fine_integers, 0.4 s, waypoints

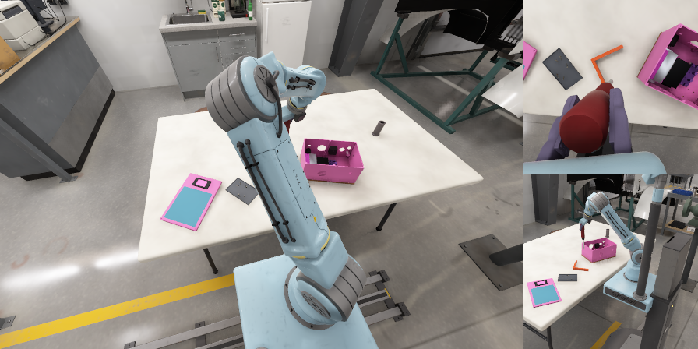R 594 -92 1117, 37 6 -93, 27 -96 4, 34. Base. Camera 13 166 1567, 61 -16 -78, -25 -97 0
59363,-9161,111656,-30431,-4265,-6009,3402,0,0,0

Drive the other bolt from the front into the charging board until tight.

57418,-24136,111925,-31349,467,-6501,35,-1,2,0
